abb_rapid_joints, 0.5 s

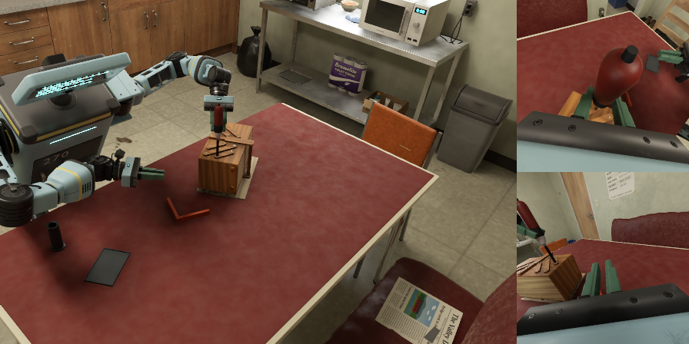R joints 120 14 -102 124 -6 -63 -82, 465 141 240, 68 73 -10, 73 -68 0, 11. L joints 91 105 -46 114 128 -59 -34, 440 430 304, 54 -51 -67, -69 -73 0, 33. Torso joints 357. Base. Camera 1482 -586 1174, -51 63 -59, 73 68 8
T_ROB_R: MoveAbsJ [120.1,14.0,-102.1,123.8,-5.5,-62.7,-81.9], vmax, fine, tool0;
T_ROB_R: g_MoveTo 10.8;
T_ROB_L: MoveAbsJ [91.2,104.5,-45.7,114.1,128.3,-59.5,-34.2], vmax, fine, tool0;
T_ROB_L: g_MoveTo 32.6;
Set_torso [356.6];
Set_base [0.0,0.0,0.0];

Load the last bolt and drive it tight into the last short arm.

T_ROB_R: MoveAbsJ [120.1,14.0,-102.1,123.7,-5.5,-62.7,-81.9], vmax, fine, tool0;
T_ROB_L: MoveAbsJ [91.0,104.4,-45.9,114.2,127.9,-59.3,-34.2], vmax, fine, tool0;
T_ROB_L: g_MoveTo 22.6;
